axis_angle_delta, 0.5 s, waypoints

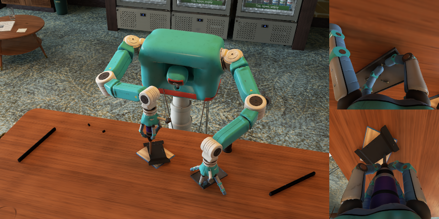R 484 -27 153, 0 0 -100, 62 -78 0, 27, tips 0 -18 123, 20 0 122, 0 22 122, -20 0 122. L 562 265 2, 0 0 -100, 86 -50 0, 11, tips 0 12 111, 96 0 108, 0 -12 111, -96 0 108. Base. Camera 1620 368 1156, -78 -23 -58, -28 96 1

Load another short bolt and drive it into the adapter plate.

right position: 0.0 0.0 0.1; gripper: 1.2; thumb: -0.1 2.3 -1.5; index: -3.6 0.9 -2.8; middle: -0.3 -4.1 -3.4; ring: 3.9 0.9 -3.3
left position: 0.0 0.0 -0.2; gripper: 0.0; thumb: 0.0 -0.7 0.0; index: -0.1 0.0 0.0; middle: 0.0 0.7 0.0; ring: 0.0 0.0 0.1
base: 0.0 0.0 0.0
